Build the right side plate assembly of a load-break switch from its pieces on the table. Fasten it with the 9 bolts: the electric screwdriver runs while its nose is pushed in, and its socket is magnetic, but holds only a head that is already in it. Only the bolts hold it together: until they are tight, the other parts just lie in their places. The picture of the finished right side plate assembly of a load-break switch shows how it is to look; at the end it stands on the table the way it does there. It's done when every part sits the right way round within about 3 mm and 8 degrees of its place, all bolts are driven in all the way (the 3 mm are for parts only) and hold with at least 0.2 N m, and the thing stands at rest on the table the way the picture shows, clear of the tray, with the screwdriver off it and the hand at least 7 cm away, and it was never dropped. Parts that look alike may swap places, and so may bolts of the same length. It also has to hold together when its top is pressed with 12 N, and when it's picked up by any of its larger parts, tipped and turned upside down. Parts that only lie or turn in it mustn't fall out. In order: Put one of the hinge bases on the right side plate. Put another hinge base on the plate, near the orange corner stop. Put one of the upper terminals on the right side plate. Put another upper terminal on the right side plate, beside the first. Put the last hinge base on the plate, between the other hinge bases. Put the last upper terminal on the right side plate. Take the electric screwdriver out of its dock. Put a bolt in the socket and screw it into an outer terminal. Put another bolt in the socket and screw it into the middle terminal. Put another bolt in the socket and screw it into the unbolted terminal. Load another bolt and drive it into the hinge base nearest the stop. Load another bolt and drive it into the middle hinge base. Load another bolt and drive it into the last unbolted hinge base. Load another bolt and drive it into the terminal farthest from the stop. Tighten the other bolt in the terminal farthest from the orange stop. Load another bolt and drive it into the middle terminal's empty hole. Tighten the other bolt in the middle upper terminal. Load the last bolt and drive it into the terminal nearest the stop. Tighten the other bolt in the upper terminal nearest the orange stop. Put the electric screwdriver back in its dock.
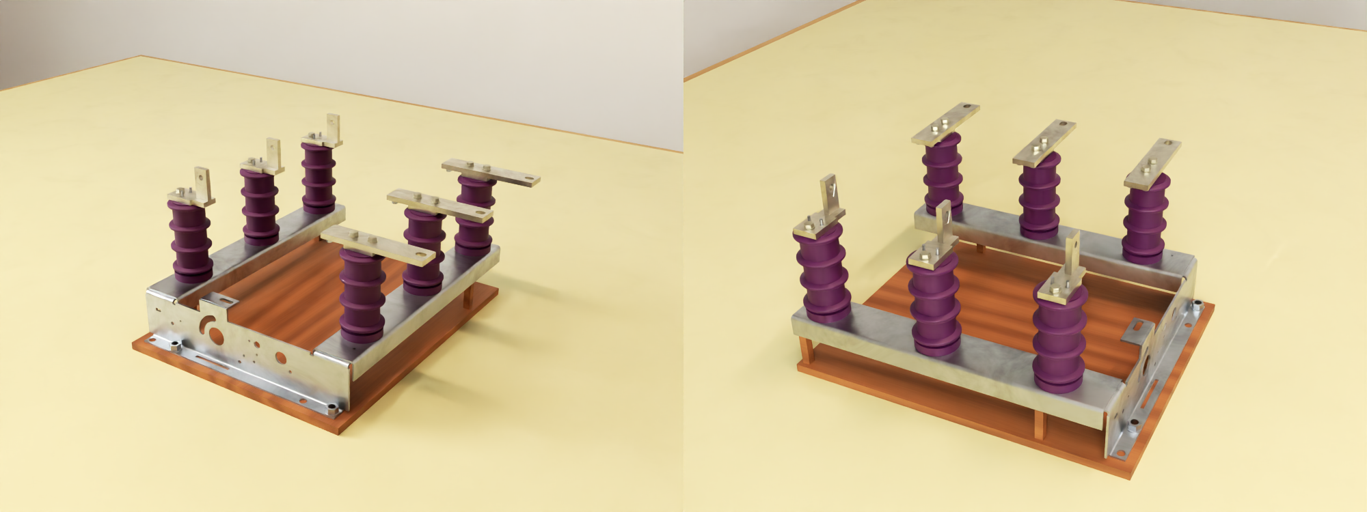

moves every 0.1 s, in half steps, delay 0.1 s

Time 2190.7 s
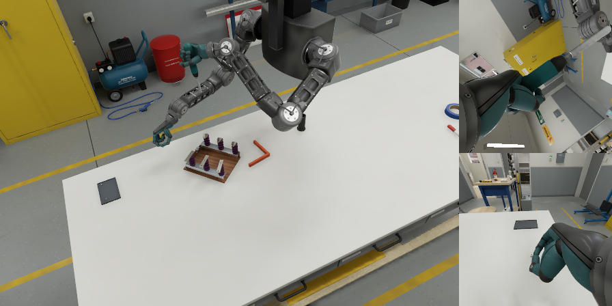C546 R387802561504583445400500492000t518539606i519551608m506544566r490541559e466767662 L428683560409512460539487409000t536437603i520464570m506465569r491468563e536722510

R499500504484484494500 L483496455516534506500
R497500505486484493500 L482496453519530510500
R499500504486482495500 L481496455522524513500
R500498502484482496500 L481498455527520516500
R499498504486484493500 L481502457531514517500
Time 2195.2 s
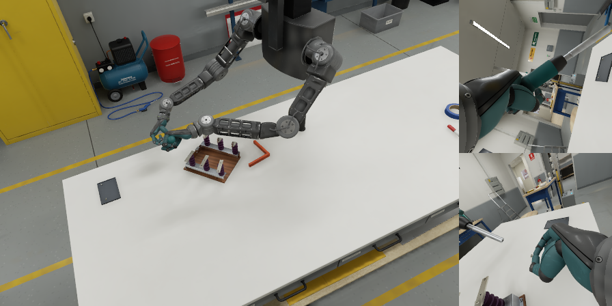C546 R389800562542555428413503451000t518539606i519551608m506544566r490541559e457761667 L405763511452549427582554483000t536437603i520464570m505465569r491468563e539752530

Li501491488
Lm500488491
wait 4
Lr499492489
hold
hold
hold
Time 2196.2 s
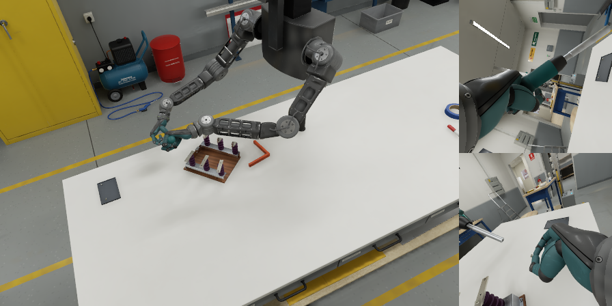C546 R389800562542555428413503451000t518539606i519551608m506544566r490541559e457761667 L405763511452549427582554483000t536437603i520464570m505465569r491468563e539752530

hold
hold
Lm500489490
hold
hold
hold
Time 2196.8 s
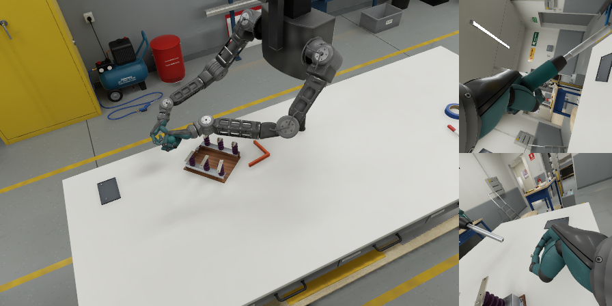C546 R389800562542555428413503451000t519539606i519551608m506544566r490541559e457761667 L405763511452549427582554483000t536437603i520464570m505465569r491468563e539752530

hold
hold
Lr500491490
hold
hold
hold
hold
hold
hold
hold
hold
hold
Lm500488491
hold
Lr499492490
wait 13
Lm500489490
hold
hold
hold
hold
hold
Li502492487
Rt500503499
hold
hold
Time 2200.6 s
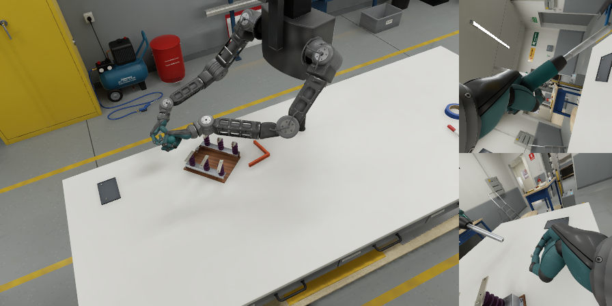C546 R389800562542555428413503451000t518539606i519551608m506544566r490541559e457761667 L405763511452549427582554483000t536437603i520464570m506465569r491468563e539752530

hold
hold
hold
Li501492487r499491490
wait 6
Li501491488m499488491
hold
hold
hold
hold
hold
Lm500488491
hold
hold
hold
L500500500
L499506504503498497500
L498512509505494495500
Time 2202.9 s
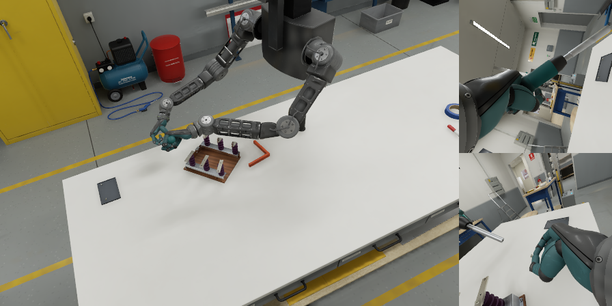C546 R389800562542555428413503451000t518539606i519551608m506544566r490541559e457761667 L405763511452549427582554483000t536437603i520464570m505465569r491468563e539752530

L496518516506492492500
L495524522508492490500
L494528526508490490500m501489490
L492528527506490490500
L492526525506492492500
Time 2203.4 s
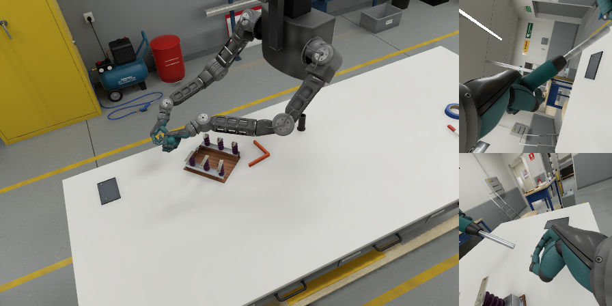C546 R389800562542555428413503451000t518539606i519551608m506544566r490541559e457761667 L404770516462556426587548492000t536437603i520464570m506465569r491468563e535752535

L494518518505494495500
L495512512
L496506507501498498500
hold
Lm499489490
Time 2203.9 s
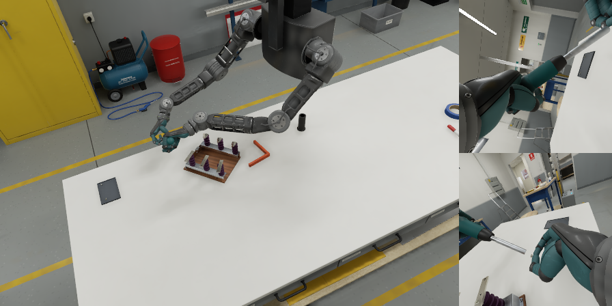C546 R389800562542555428413503451000t518539606i519551608m506544566r490541559e457761667 L403774520468559426589545497000t536437603i520464570m506465569r491468563e531752540

L500498500
hold
hold
hold
hold
hold
hold
Lm500488491
hold
hold
hold
hold
Lr500491490
hold
hold
hold
hold
Lm500489490
hold
hold
Li501492487
hold
hold
hold
hold
Lr499492490
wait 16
Lm500488491
hold
hold
hold
Lr499492489
hold
hold
Li501491488
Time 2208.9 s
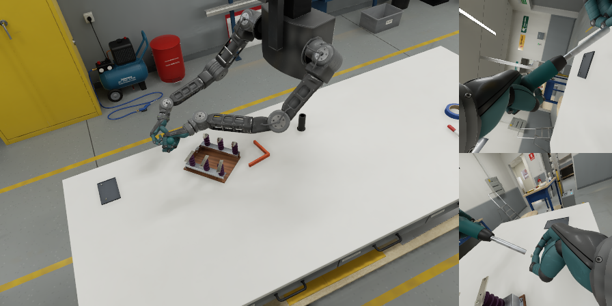C546 R389800562542555428413503451000t518539606i519551608m506544566r490541559e457761667 L403774520468559426589545497000t536437603i520464570m506465569r491468563e531752540

hold
hold
hold
hold
hold
hold
Lr499491490
hold
hold
hold
Lm500489490
hold
hold
Lr500491490
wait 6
Li502492488
hold
hold
L500502502502500500500m499488491
L499508506503498497500
L498512509503496497500
R498498500 L498508509503496497500r499492490
L498506507503496497500i501492488
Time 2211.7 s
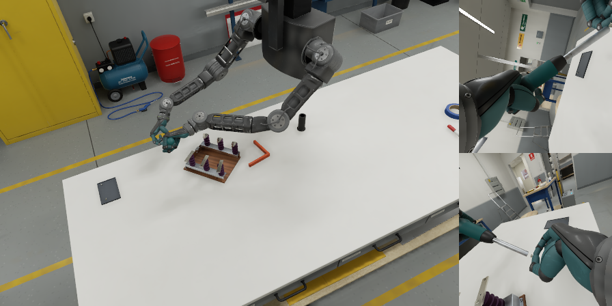C546 R389800562542555428413503451000t518539606i519551608m506544566r490541559e457761667 L403776521470560426590544498000t536437603i520464570m505465569r491468563e530752542

L499502504503498497500
L499500502
Lm500489490
L499498502
hold
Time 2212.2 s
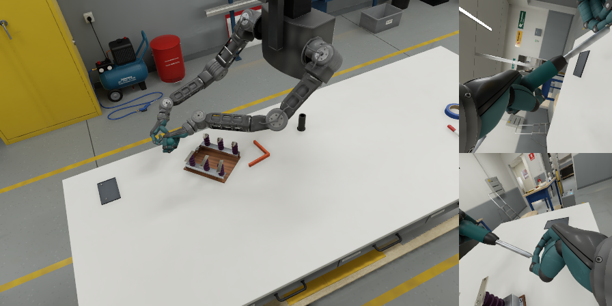C546 R389800563542555428413503451000t518539606i519551608m506544566r490541559e457761667 L403777522472561426591542500000t536437603i520464570m505465569r491468563e529752543

L497498503
L497498503
hold
L501498504
L502500501
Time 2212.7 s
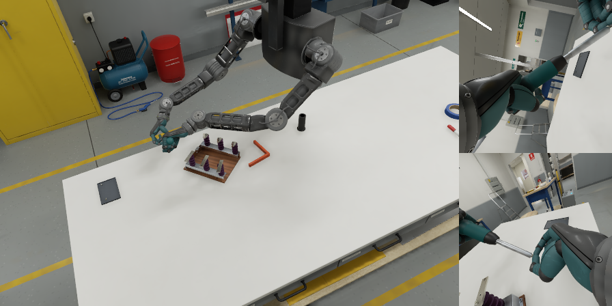C546 R389800563542555428413503451000t518539606i519551608m506544566r490541559e457761667 L403777522472561426591542500000t536437603i520464570m505465569r491468563e528752543

hold
L498500499
L498500499
L498500499
L498498499
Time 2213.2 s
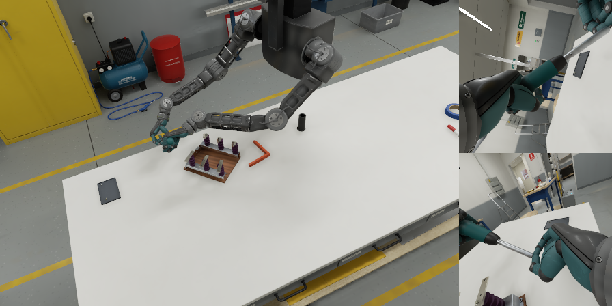C546 R389800562542555428413503451000t518539606i519551608m506544566r490541559e457761667 L403777523472561426591542500000t536437603i520464570m505465569r491468563e528752544

L498498500i501492488
L500498502
L502498501500500500500
Lr499491490
L500500500m500488491
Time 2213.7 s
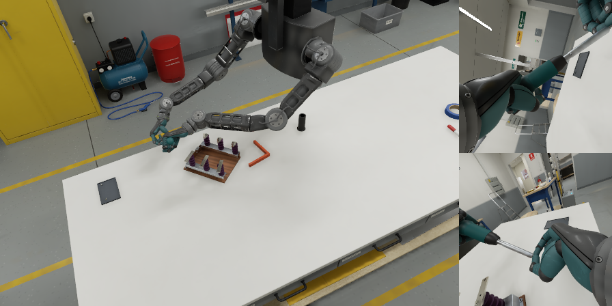C546 R389800562542555428413503451000t518539606i519551608m506544566r490541559e457761667 L403777523472561426591542500000t536437603i520464570m505465569r491468563e528752544

hold
hold
hold
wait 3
Li500492487
hold
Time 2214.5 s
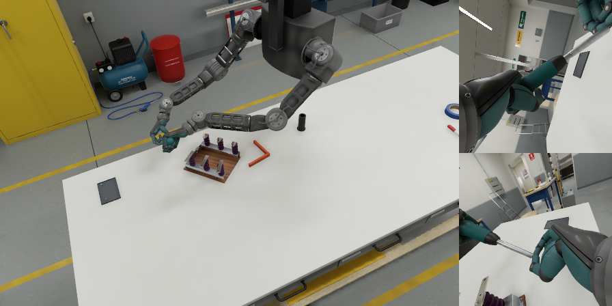C546 R389800562542555428413503451000t518539606i519551608m506544566r490541559e457761667 L403777523472561426591542500000t536437603i520464570m505465569r491468563e528752544

hold
Lm500489490
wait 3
Li501492488
hold
hold
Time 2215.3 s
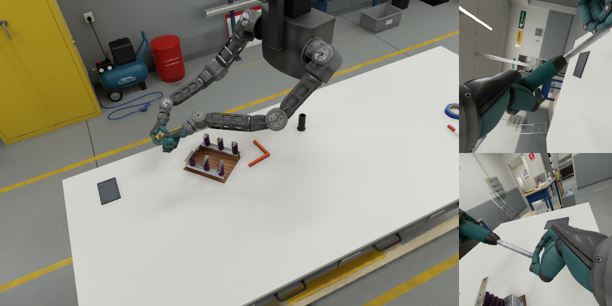C546 R389800562542555428413503451000t518539606i519551608m506544566r490541559e457761667 L403777523472561426591542501000t536437603i519464570m506465569r491468563e528752544

hold
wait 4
Li502492488
hold
hold
hold
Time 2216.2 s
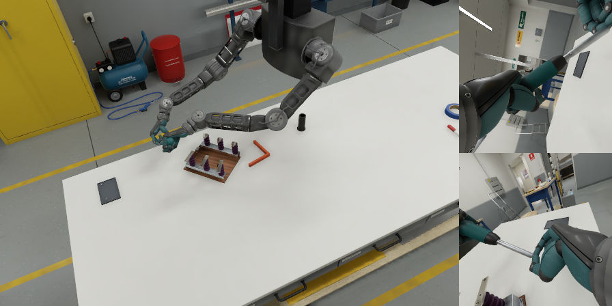C546 R389800562542555428413503451000t518539606i519551608m506544566r490541559e457761667 L403777523472561426591542500000t536437603i520464570m506465569r491468563e528752544

hold
hold
hold
hold
Li501492487
Lm500488491
hold
hold
hold
hold
Lr500491491
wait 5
R500500500t500502499
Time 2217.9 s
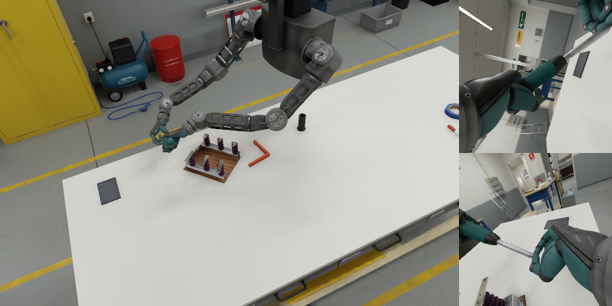C546 R389800562542555428413503451000t518539606i519551608m506544566r490541559e457761667 L403777523472561426591542500000t536437603i520464570m506465569r491468563e528752544

R499502502m500500501r500500501
R497504505t500501499 Lr499491490
R495506505i500498499m500500502 Lm499489490
R496508507r500500501
R496508507m500500502 Li500492488
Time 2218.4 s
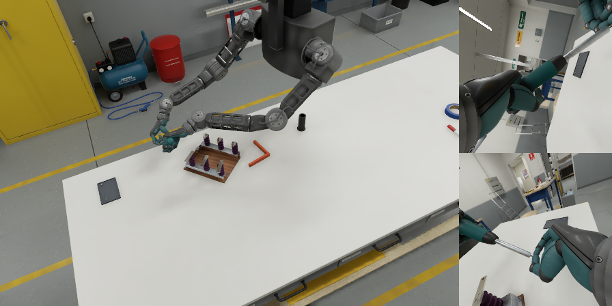C546 R388801563542555428413503451000t518539606i519551608m506544568r490541560e457761667 L403777523472561426591542500000t536437603i520464570m505465569r491468563e528752544

R494510510t500501500
R494512510r500499501
Lm500489490
hold
Rm500500501
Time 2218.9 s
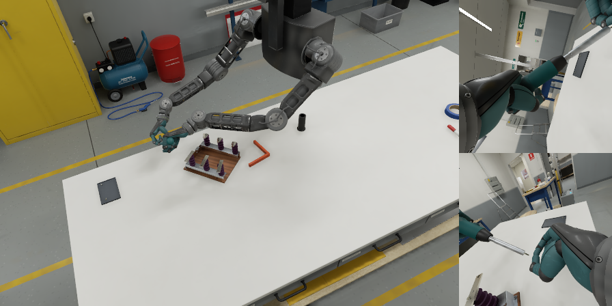C546 R387803565542555428413503451000t518539606i519551608m506544569r490541562e457761667 L403777523472561426591542500000t536437603i519464570m505465569r491468563e529752544

Li501492487
hold
hold
hold
hold
Lm501488490
Li502492488
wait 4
Lm499488490
Lr499492490
hold
hold
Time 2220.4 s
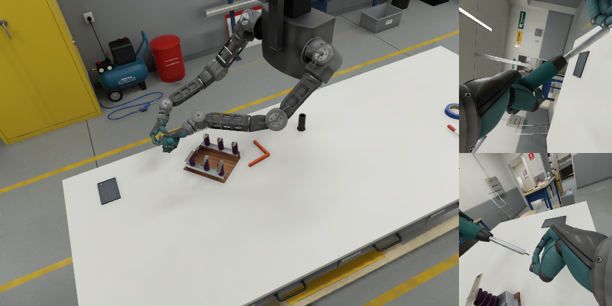C546 R387803565542555428413503451000t518539606i519551608m506543570r490540562e457761667 L403777523472561426591542500000t536437603i520464570m505465569r491468563e529752544

hold
hold
Li501492488m500488491
hold
hold
hold
hold
hold
hold
hold
hold
Lm500489490
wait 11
Li500491488
hold
hold
hold
hold
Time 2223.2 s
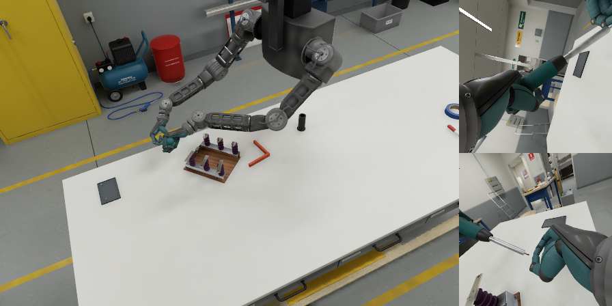C546 R387803565542555428413503451000t518539606i519551608m506543570r490540562e457761667 L403777523472561426591542500000t535437603i519464570m505465569r491468563e529752544

Li501492488
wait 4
Li502492488
hold
hold
hold
Lr500491490
Lm500488491
hold
hold
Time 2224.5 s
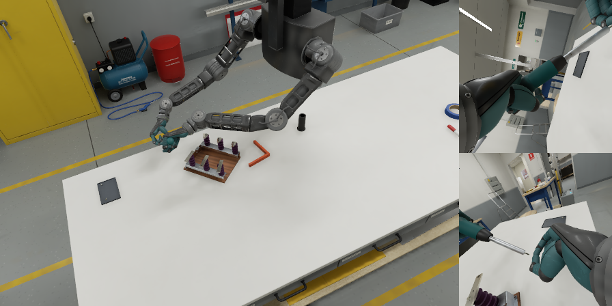C546 R387803565542555428413503451000t518539606i519551608m506543570r490540562e457761667 L403777523472561426591542500000t536437603i520464570m506465569r491468563e529752544

hold
hold
Li501492487
hold
hold
hold
hold
Lr499492490
Lm499489490
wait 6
Lm500488490
hold
hold
hold
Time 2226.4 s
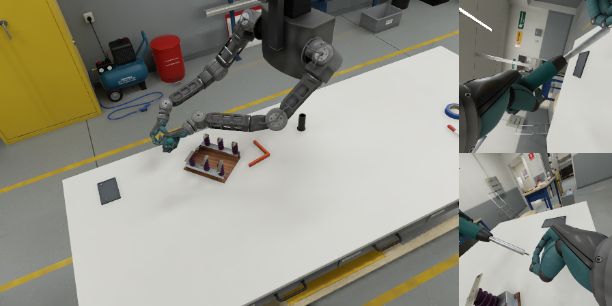C546 R387803565542555428413503451000t518539606i519551608m506543570r490540562e457761667 L403777523472561426591542500000t536437603i520464570m505465569r491468563e529752544

hold
hold
hold
hold
hold
Lm500488491
hold
hold
hold
Li501491488
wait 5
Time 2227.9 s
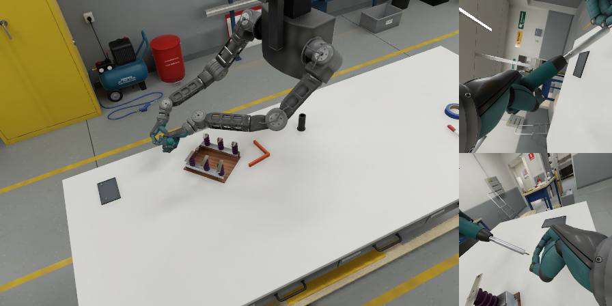C546 R387803565542555428413503451000t518539606i519551608m506543570r490540562e457761667 L403777523472561426591542500000t536437603i520464570m505465569r491468563e529752544

Lm500489490
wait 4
L501494498
L502490493
L506486490499502504500
L508484490496504509500
L510486491494506516500i501492487
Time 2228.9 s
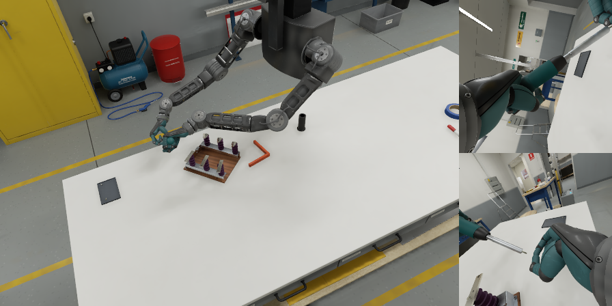C546 R387803565542555428413503451000t518539606i519551608m506543570r490540562e457761667 L403775522471560426590543499000t536437603i520464570m506465569r491468563e530752542

L510484498491508521500
L509486502488512526500e528510479
L505488505484514529500
L507490504484516527500
L506492507484520527500
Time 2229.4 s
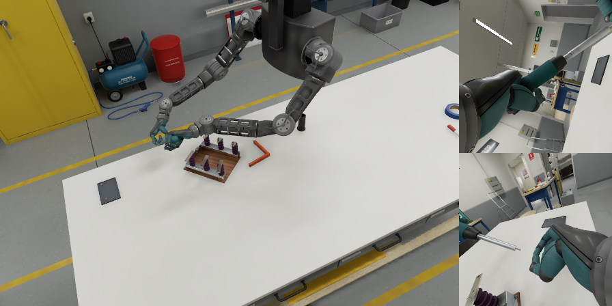C546 R387803565542555428413503451000t518539606i519551608m506543570r490540562e457761667 L405771521453544424579560486000t536437603i520464570m506465569r491468563e537755537

L506490507483522525500
L505490505485524522500
L507488502484526520500
L507488502483528516500
L505488505483528514500
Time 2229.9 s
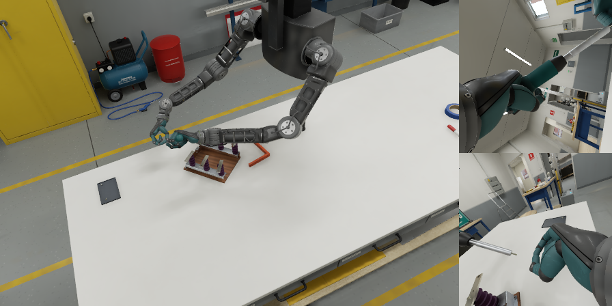C546 R387803565542555428413503451000t518539606i519551608m506543570r490540562e457761667 L406768523430519431559571460000t536437603i520464570m506465569r491468563e542755530

L503486505482530511500
R498500500 L503486505481530507500
L504484501480530503500
L505484503479530499500
L503482503480528495500
